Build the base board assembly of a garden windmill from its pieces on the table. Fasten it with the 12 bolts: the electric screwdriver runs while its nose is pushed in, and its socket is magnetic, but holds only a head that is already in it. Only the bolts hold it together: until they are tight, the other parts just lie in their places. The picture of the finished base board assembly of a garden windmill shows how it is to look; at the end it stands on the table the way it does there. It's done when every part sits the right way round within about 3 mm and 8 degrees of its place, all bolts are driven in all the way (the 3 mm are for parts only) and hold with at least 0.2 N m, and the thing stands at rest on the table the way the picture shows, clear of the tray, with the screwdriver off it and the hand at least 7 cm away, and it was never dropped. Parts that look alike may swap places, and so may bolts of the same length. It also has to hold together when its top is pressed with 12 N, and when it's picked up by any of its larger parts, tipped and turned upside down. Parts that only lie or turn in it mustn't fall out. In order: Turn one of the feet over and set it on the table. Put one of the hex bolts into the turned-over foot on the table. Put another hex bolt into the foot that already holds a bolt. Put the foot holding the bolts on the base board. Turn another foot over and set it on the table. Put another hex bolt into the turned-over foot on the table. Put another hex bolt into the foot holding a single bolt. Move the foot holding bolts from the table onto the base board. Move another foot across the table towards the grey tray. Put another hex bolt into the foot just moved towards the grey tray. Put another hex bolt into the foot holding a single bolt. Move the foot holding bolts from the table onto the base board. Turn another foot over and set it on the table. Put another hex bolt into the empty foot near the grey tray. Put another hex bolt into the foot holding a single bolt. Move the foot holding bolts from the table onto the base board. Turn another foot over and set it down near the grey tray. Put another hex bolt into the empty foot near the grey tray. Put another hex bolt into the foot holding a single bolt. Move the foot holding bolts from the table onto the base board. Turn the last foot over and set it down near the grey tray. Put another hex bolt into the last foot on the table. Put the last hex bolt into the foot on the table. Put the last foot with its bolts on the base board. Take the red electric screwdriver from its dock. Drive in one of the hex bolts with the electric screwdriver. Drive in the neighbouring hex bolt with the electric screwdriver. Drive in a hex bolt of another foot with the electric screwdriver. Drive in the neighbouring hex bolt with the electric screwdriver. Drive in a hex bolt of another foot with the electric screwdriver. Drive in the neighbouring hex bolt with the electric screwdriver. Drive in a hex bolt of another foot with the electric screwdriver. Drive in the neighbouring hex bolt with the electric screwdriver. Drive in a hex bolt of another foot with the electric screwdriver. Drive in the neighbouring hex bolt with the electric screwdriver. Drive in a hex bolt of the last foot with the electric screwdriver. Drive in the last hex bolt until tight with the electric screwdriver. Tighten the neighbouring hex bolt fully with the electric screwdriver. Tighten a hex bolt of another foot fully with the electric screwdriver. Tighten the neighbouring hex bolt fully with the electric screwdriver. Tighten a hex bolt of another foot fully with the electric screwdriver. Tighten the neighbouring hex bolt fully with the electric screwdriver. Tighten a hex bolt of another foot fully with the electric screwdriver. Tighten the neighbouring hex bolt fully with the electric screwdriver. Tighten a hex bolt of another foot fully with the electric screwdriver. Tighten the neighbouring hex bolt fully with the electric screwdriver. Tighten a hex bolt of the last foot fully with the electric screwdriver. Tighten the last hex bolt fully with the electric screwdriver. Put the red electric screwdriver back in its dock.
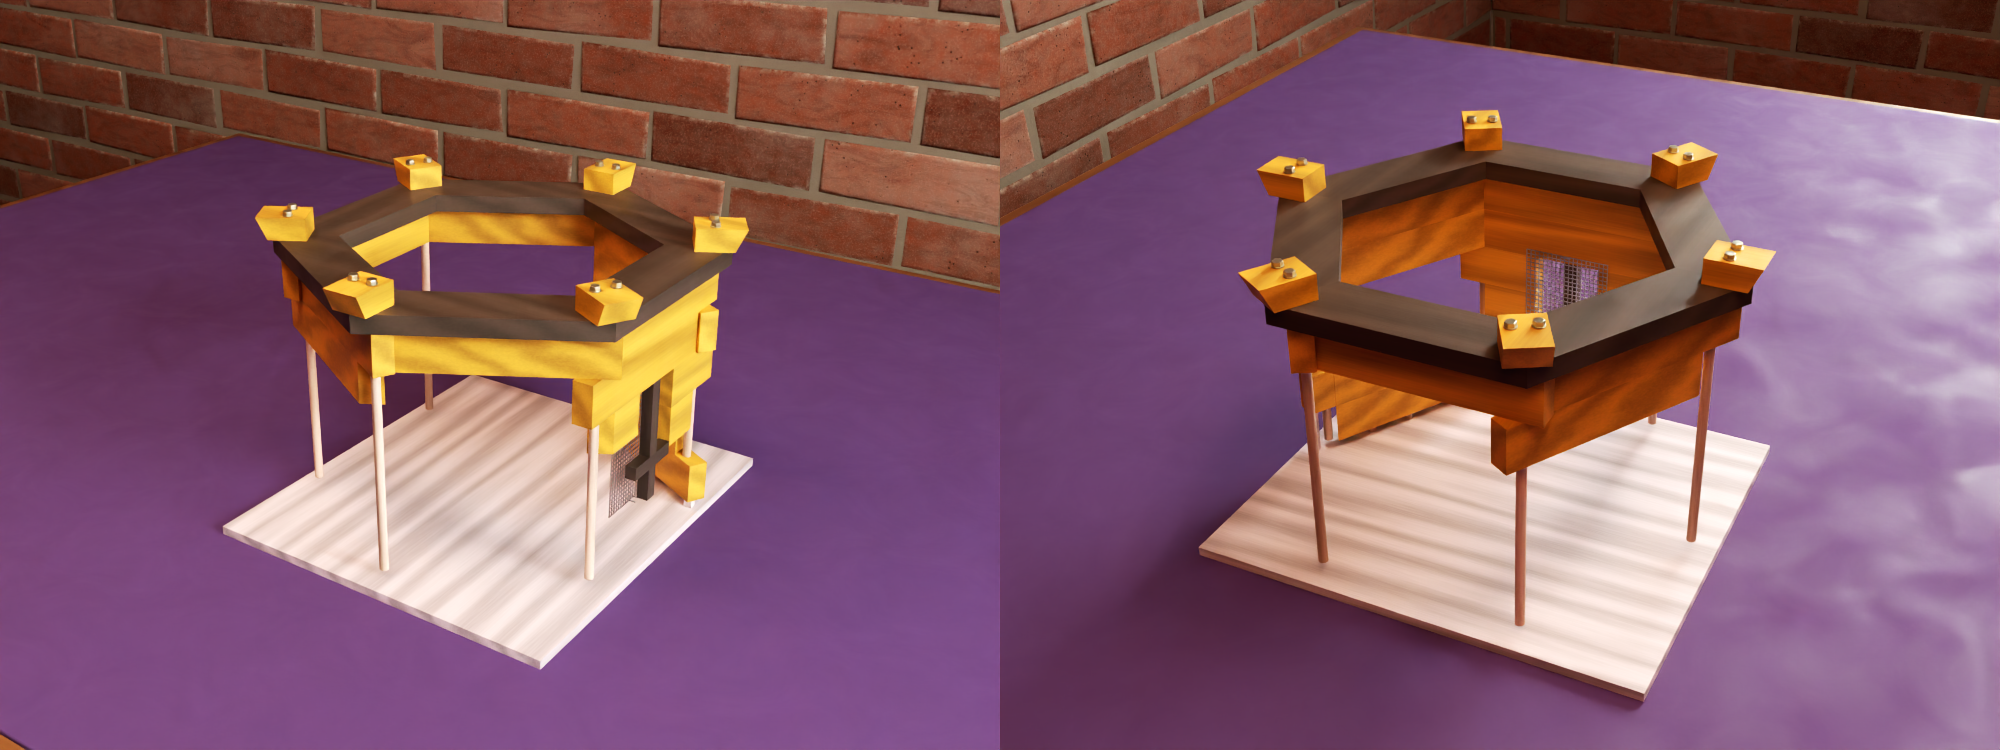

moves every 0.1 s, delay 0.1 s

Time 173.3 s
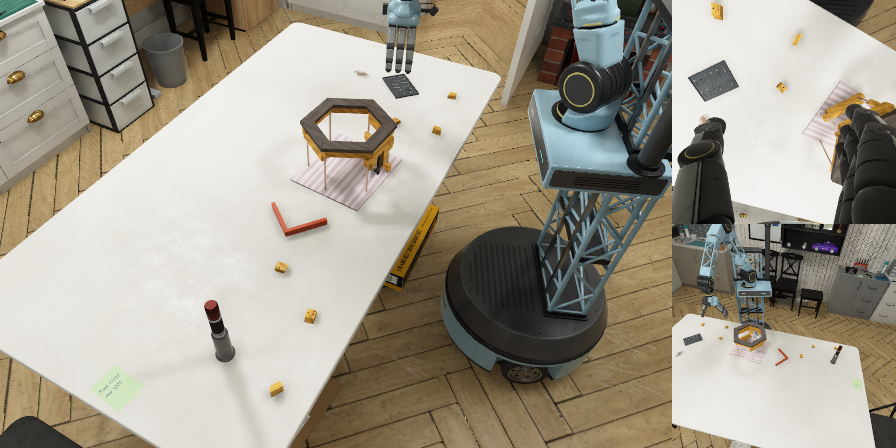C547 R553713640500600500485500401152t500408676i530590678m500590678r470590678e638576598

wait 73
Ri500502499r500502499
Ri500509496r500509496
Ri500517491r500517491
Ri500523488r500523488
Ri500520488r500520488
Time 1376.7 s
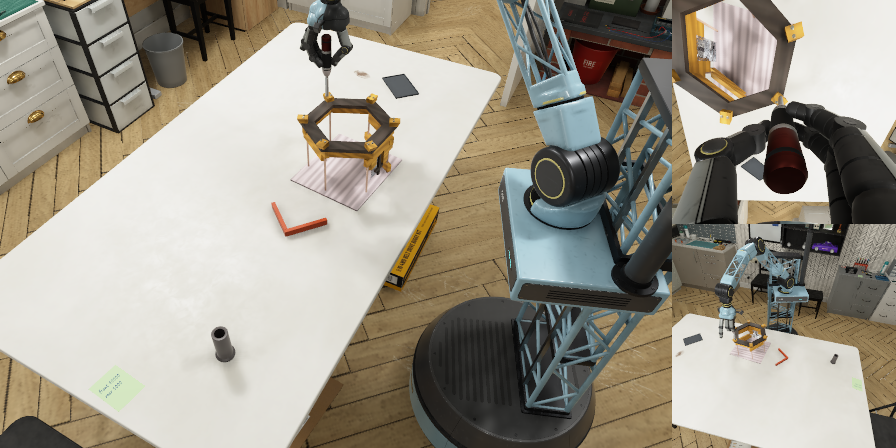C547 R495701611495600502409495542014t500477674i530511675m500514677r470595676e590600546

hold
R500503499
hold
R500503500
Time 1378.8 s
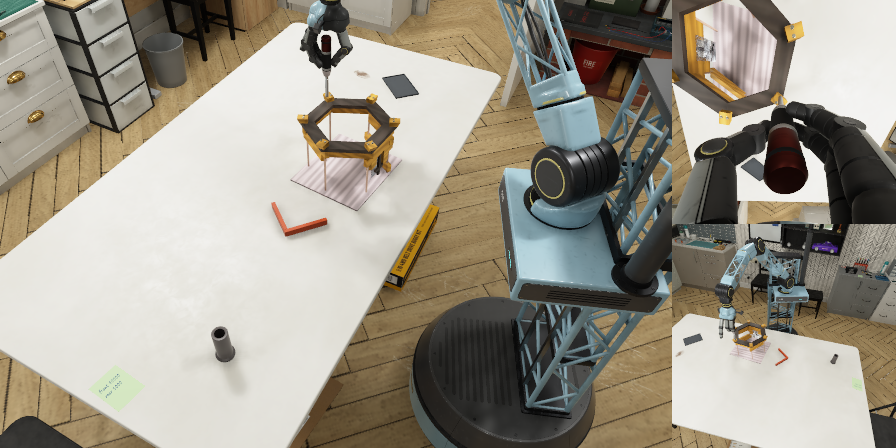C547 R495702611495600502409495542014t500477674i530511675m500514677r470595676e590601546

hold
hold
hold
hold
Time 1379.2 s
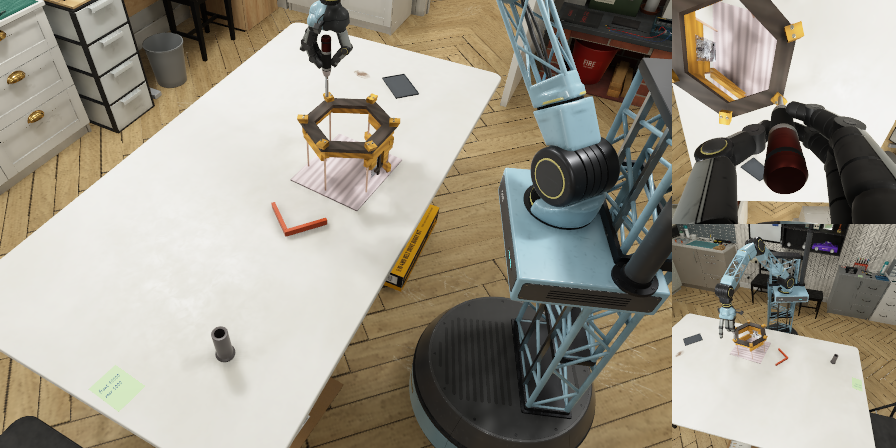C547 R495702611495600502409495542014t500477674i530511675m500514677r470595676e590601547

hold
hold
hold
hold
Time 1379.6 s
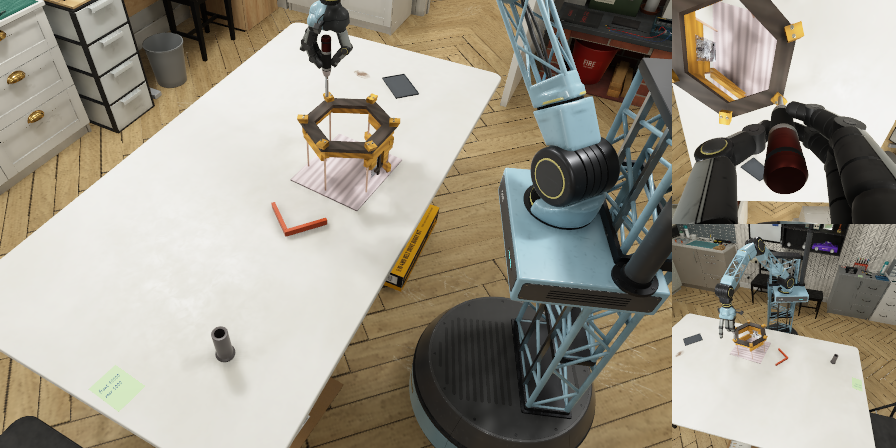C547 R495702611495600502409495542014t500477674i530511675m500514677r470595676e590601547

hold
hold
hold
hold
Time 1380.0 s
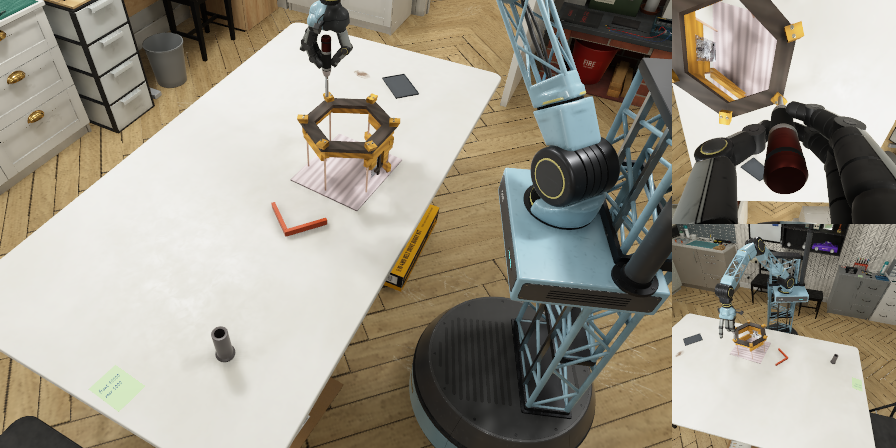C547 R495702611495600502409495542014t500477674i530511675m500514677r470595676e590601546

hold
R500501500
R500496500
R498489496
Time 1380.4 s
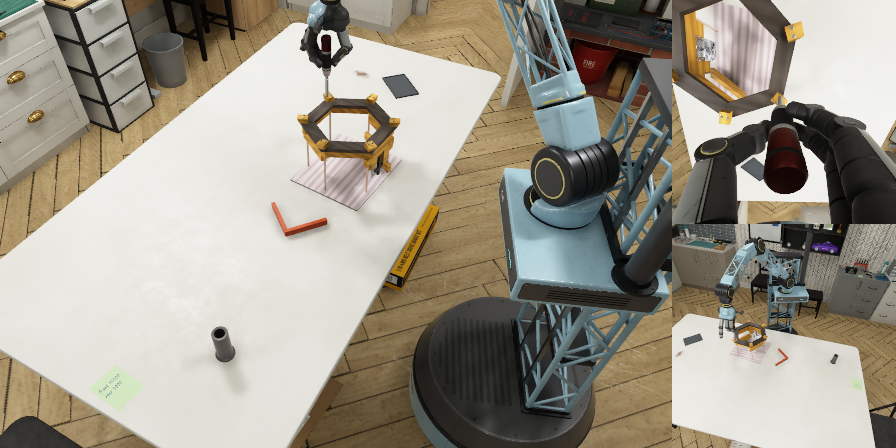C547 R495701611495600502409495542014t500477674i530511675m500514677r470595676e590600546

R495482490i500486493
R489478481
R482485471
R476493464
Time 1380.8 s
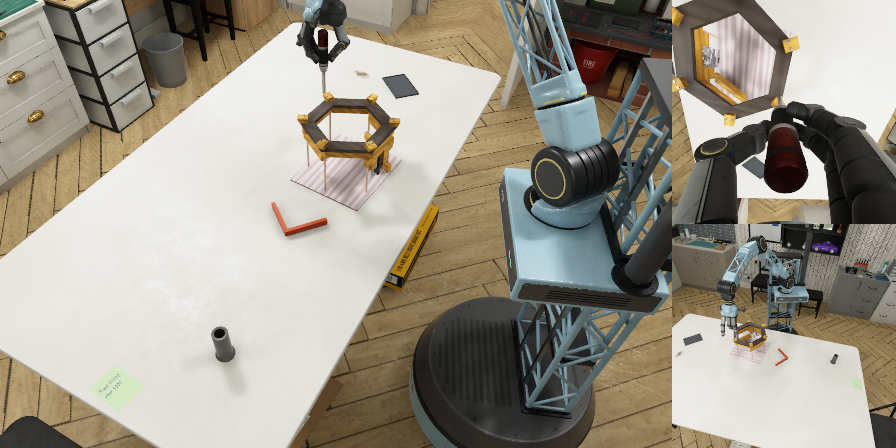C547 R492695605495600502409495542014t500477674i530511675m500514677r470595676e590598543

R474497461e489496489
R477500465499500500500
R481504472
R485506479
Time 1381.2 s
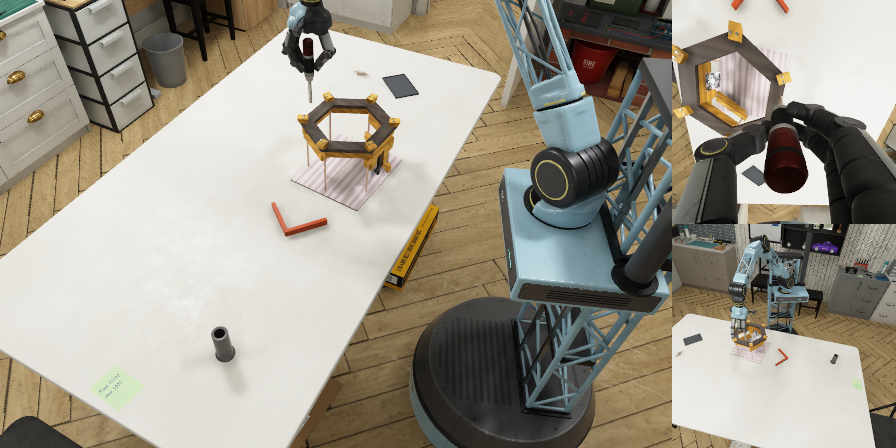C547 R482694591496600501409495542014t500477674i530511675m500514677r470595676e585596538

R490506485
R495505492
hold
hold
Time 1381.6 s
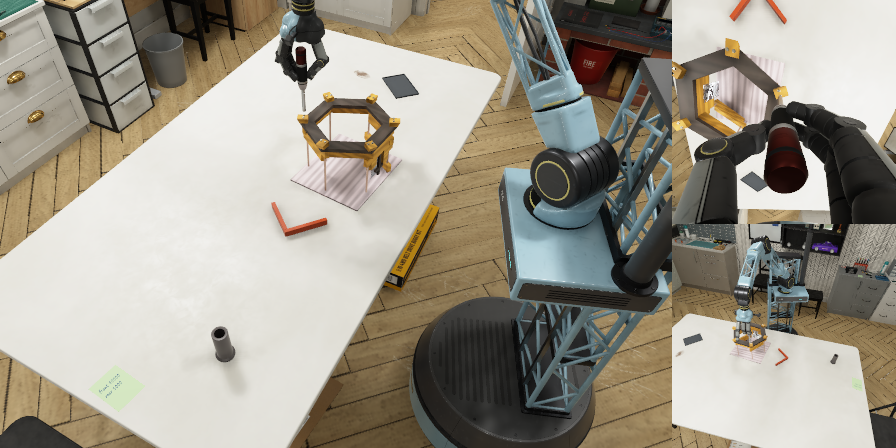C547 R478697585496600501409495542014t500477674i530511675m500514677r470595676e582596537

hold
hold
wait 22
R500501500
R500503500
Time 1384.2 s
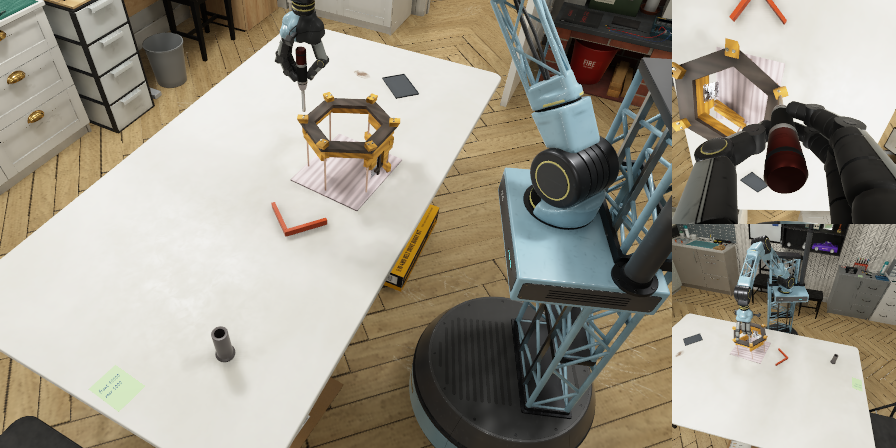C547 R478697585495600501409495542014t500477674i530511675m500514677r470595676e582596537

R500503500
R500502500
R500501499500500501500
R500501499
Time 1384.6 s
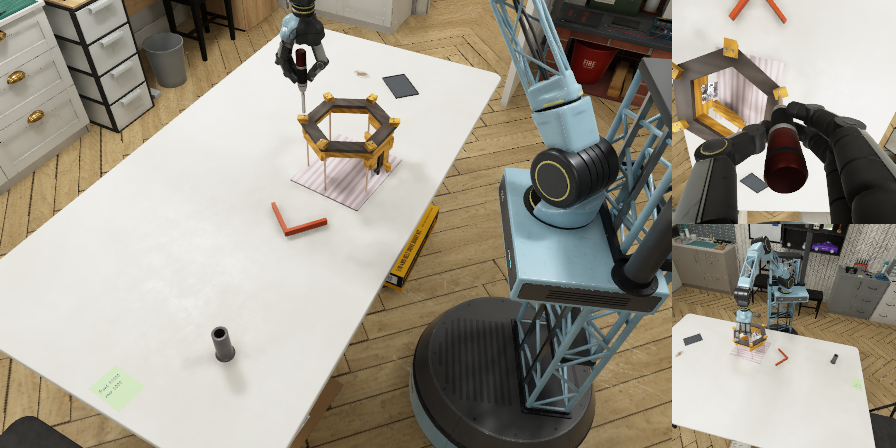C547 R478699585495600501409495542014t500477674i530511675m500514677r470595676e582597537

R501501500
R501502501
R500502501
R500502500
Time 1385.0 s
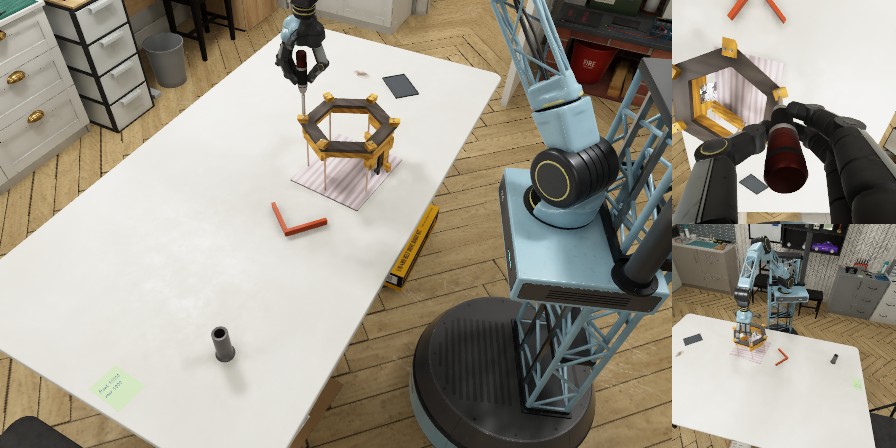C547 R478700585495600501409495542014t500477674i530511675m500514677r470595676e582597537

R500501499
R500502500
R500502500
R500503500
hold
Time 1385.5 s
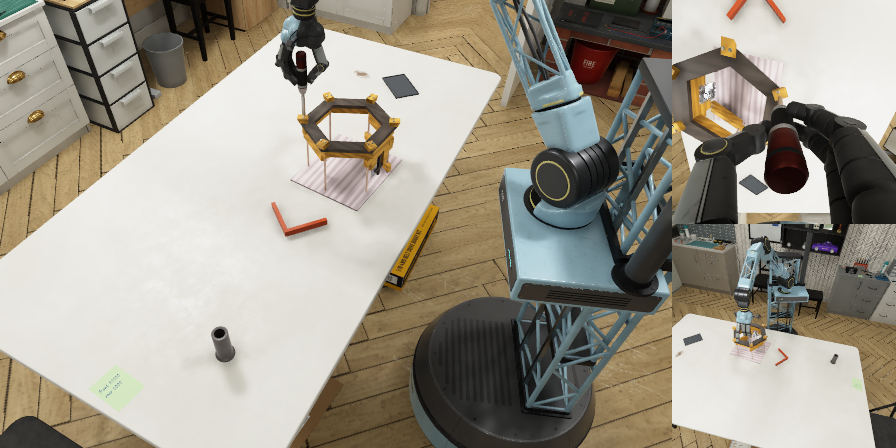C547 R478700585495600501409495542014t500477674i530511675m500514677r470595676e582597537

R500504500
R500504500
Ri500485493
R501504500
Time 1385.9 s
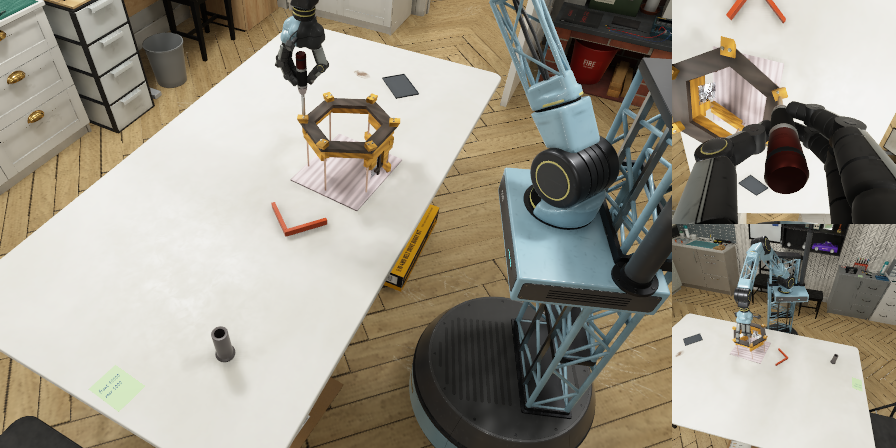C547 R478701585494600501409494542014t500477674i530511675m500514677r470595676e582597538

hold
hold
hold
hold
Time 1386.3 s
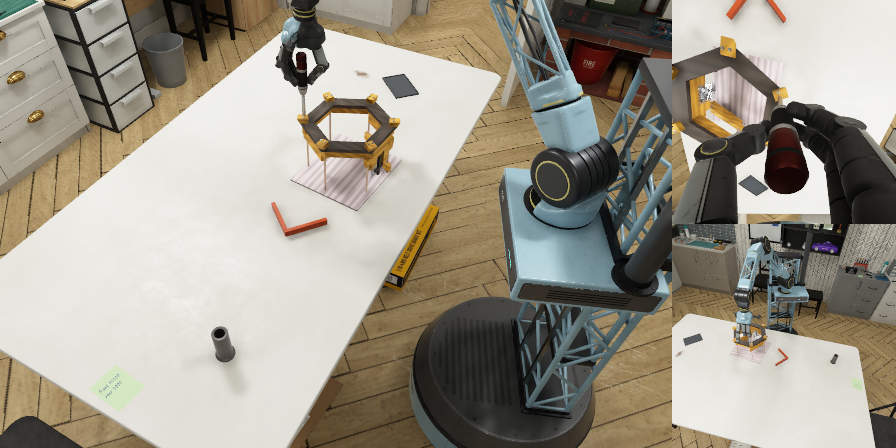C547 R478701585494600501409495542014t500477674i530511675m500514677r470595676e582597538

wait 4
R500503500
hold
R500503499
hold
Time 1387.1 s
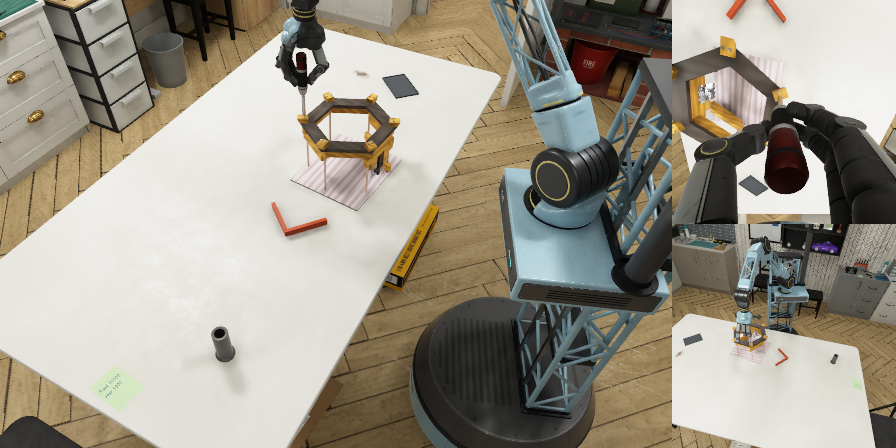C547 R478701585494600501409495542014t500477674i530511675m500514677r470595676e582597538

R500503500
hold
hold
R500503500
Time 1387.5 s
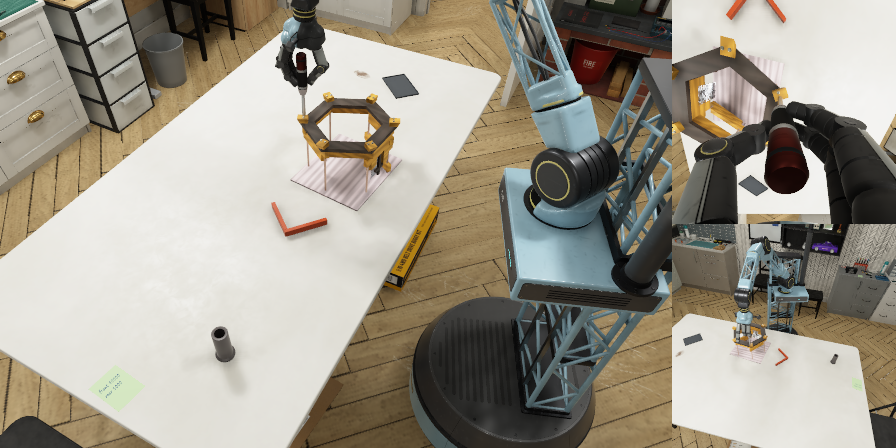C547 R478702585494600501409495542014t500477674i530511675m500514677r470595676e582597538

hold
hold
R500503500
hold
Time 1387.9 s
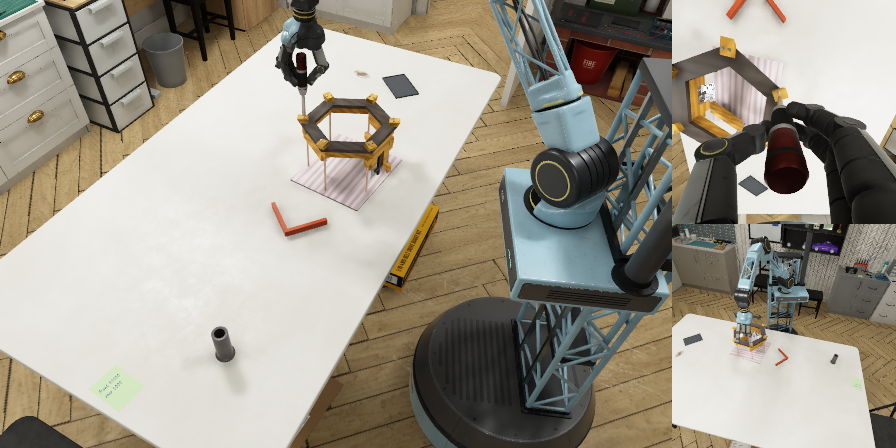C547 R478702585494600501409495541014t500477674i530511675m500514677r470595676e581597538

hold
hold
Rt500519493
R500503500
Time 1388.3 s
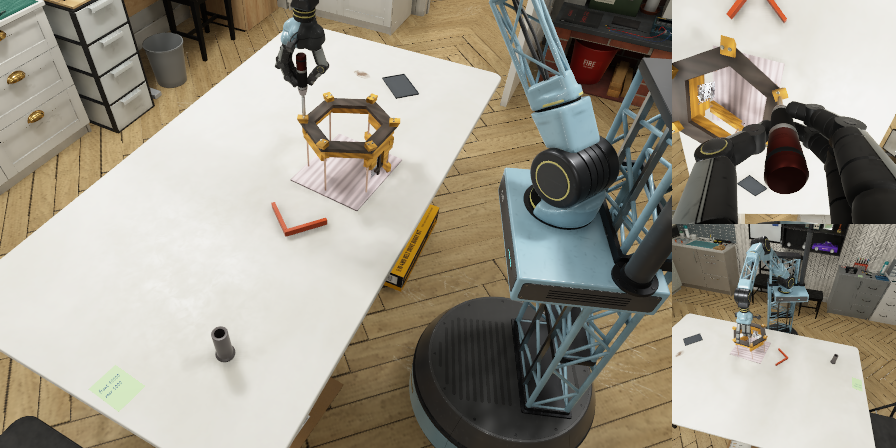C547 R478702585494600501409495541014t500477674i530511675m500514677r470595676e581597538

hold
hold
hold
hold
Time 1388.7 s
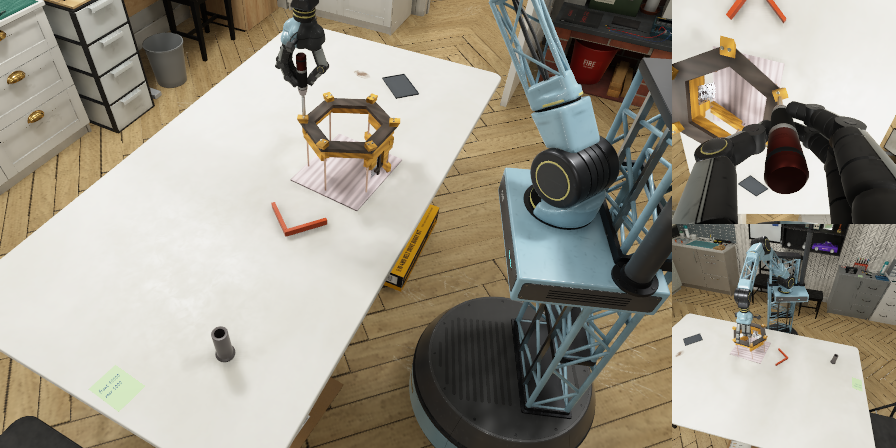C547 R478702585495600501409495542014t500477674i530511675m500514677r470595676e581597538

hold
R500503500
hold
R500504500
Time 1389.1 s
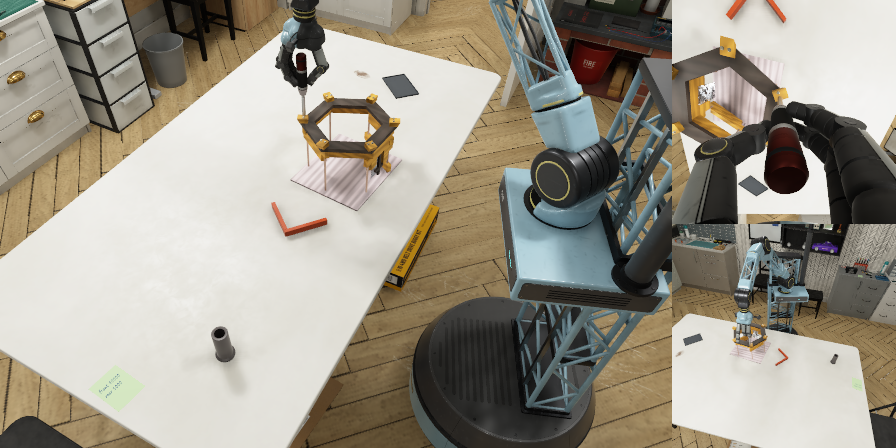C547 R478702585495600501409495542014t500477674i530511675m500514677r470595676e581597538

hold
R500504499
hold
hold
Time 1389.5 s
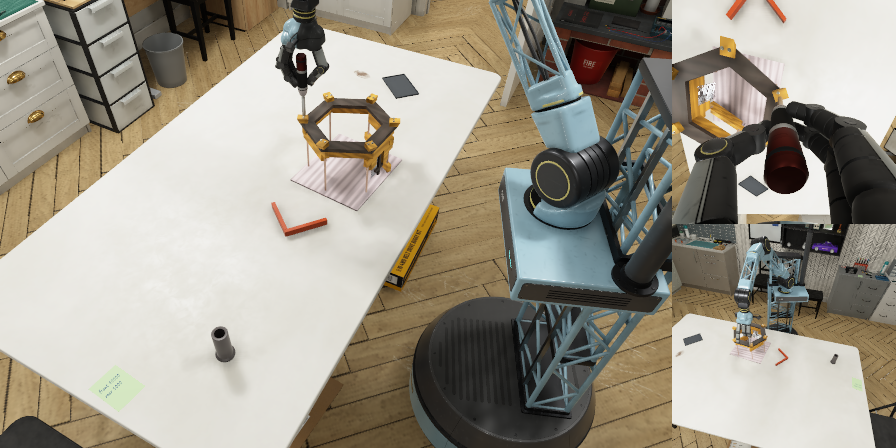C547 R478702585495600501409495542014t500477674i530511675m500514677r470595676e581597538

hold
hold
hold
hold
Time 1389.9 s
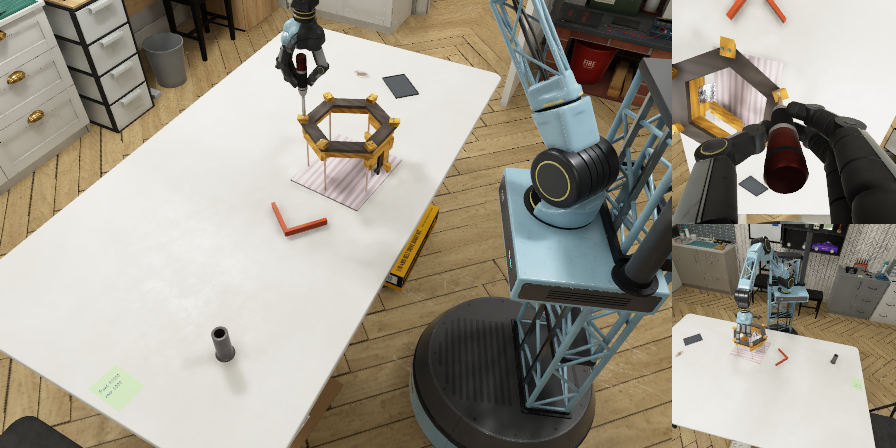C547 R478702585495600501409495542014t500477674i530511675m500514677r470595676e581597538

hold
hold
hold
hold
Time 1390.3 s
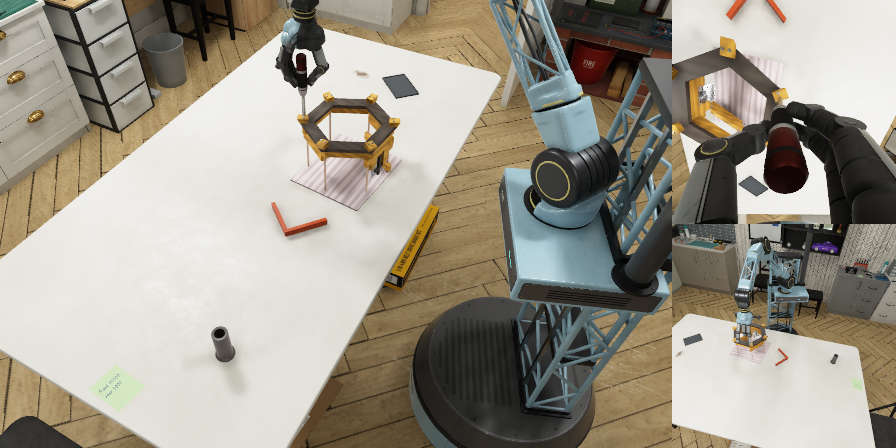C547 R478702585495600501409495542014t500477674i530511675m500514677r470595676e581597538

hold
hold
Rm500483493
hold
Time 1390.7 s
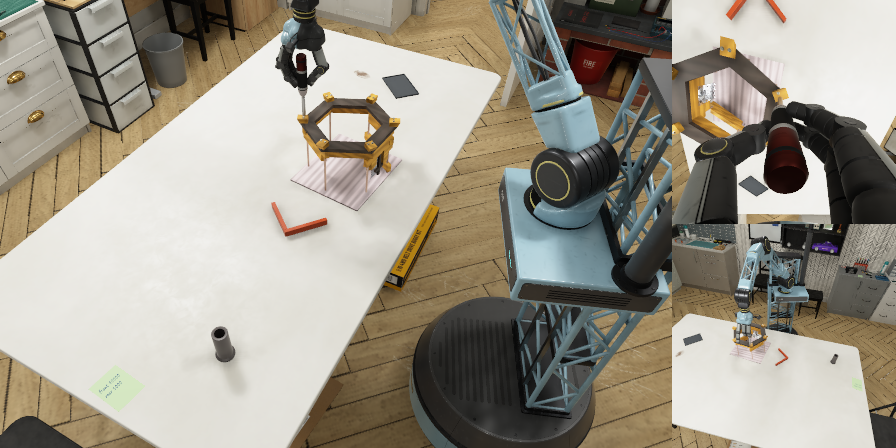C547 R478702585495600501409495542014t500477674i530511675m500514677r470595676e581597538

hold
hold
hold
hold
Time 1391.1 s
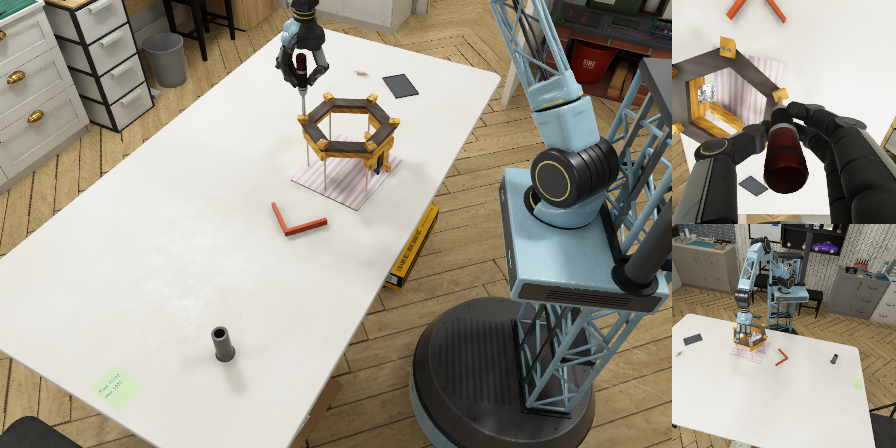C547 R478702585495600501409495542014t500477674i530511675m500514677r470595676e581597538

hold
hold
hold
hold
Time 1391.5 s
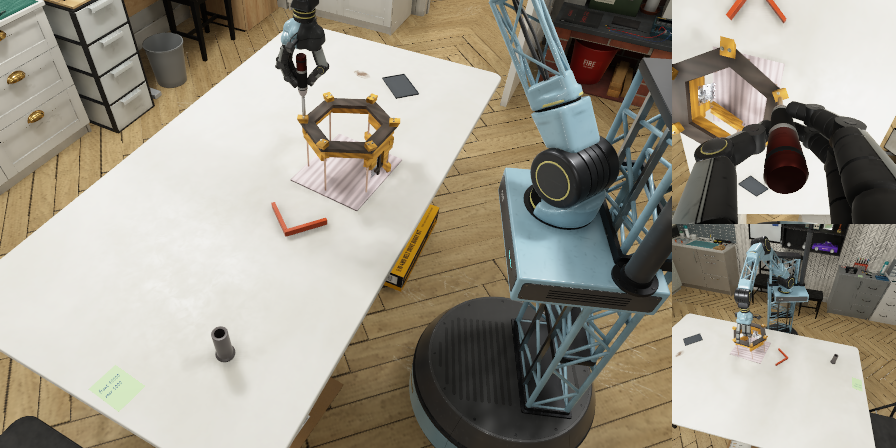C547 R478702585495600501409495542014t500477674i530511675m500514677r470595676e581597538

hold
hold
hold
hold
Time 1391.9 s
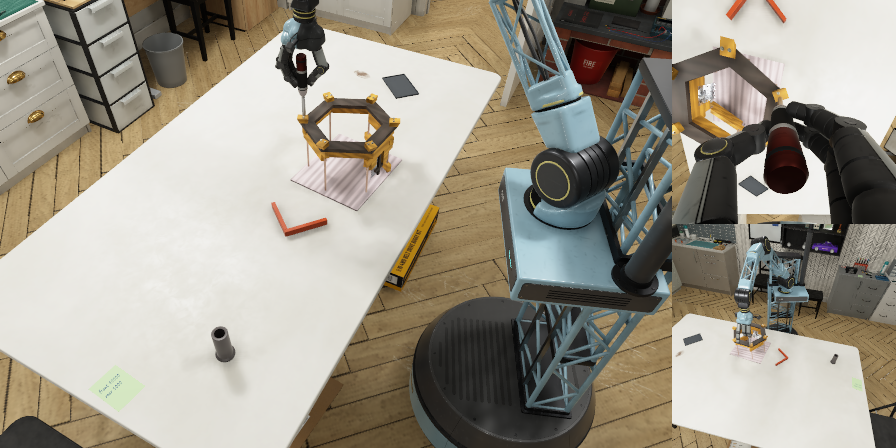C547 R478702585495600501409495542014t500477674i530511675m500514677r470595676e581597538

hold
hold
hold
hold
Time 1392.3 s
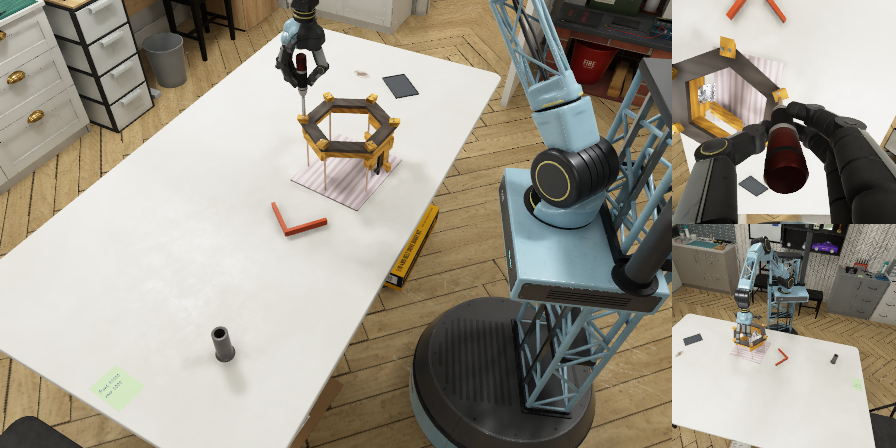C547 R478702585495600501409495542014t500477674i530511675m500514677r470595676e581597538

hold
hold
hold
hold
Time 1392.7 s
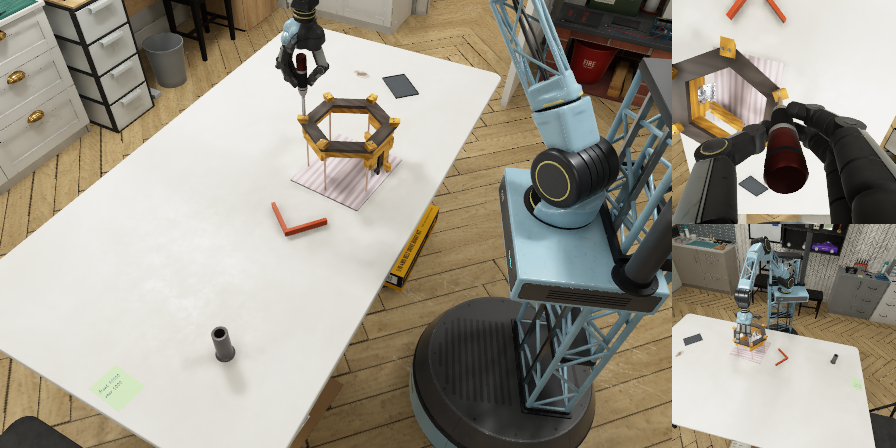C547 R478702585495600501409495542014t500477674i530511675m500514677r470595676e581597538

R500501500
R500498500
R500493499
R499488499
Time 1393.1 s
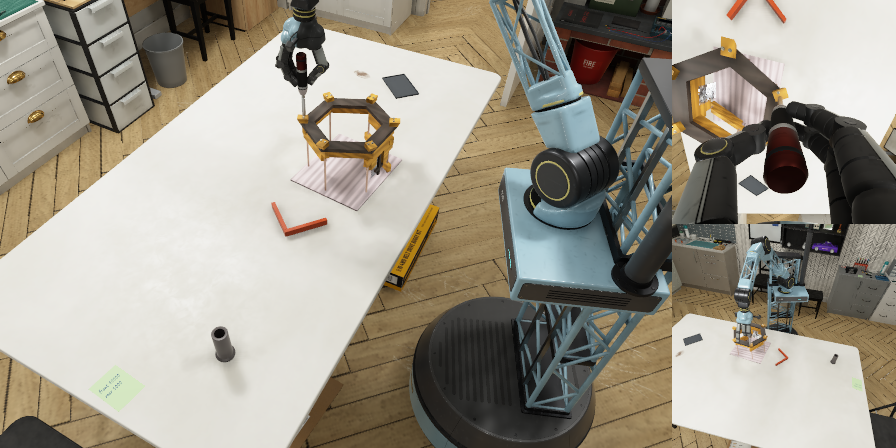C547 R478701585495600501409495542014t500476674i530511675m500514677r470595676e582597537

R499485496t500520492
R499487491
R499493489
hold
